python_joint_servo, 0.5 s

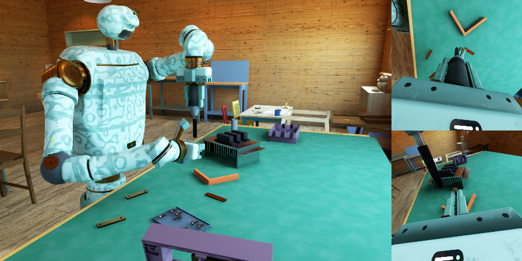R joints 33 34 -31 100 125 -61 -50, 498 -67 160, 17 97 -17, 98 -18 0, 4. L joints 115 1 -88 78 144 -117 27, 474 -56 307, 0 0 -100, 100 1 0, 37. Torso joints 279. Base. Camera 880 -937 445, -40 88 -23, 91 41 -1
right.servo_j([0.570, 0.596, -0.542, 1.751, 2.178, -1.064, -0.881])
right.gripper.move(0.004)
left.servo_j([2.011, 0.019, -1.534, 1.358, 2.508, -2.047, 0.473])
left.gripper.move(0.037)
torso.move(0.279)
base.move(0.000, 0.000, 0.000)

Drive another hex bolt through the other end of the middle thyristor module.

right.servo_j([0.569, 0.596, -0.542, 1.753, 2.177, -1.063, -0.880])
right.gripper.move(0.000)
left.servo_j([2.015, -0.015, -1.578, 1.238, 2.506, -2.024, 0.553])
left.gripper.move(0.027)
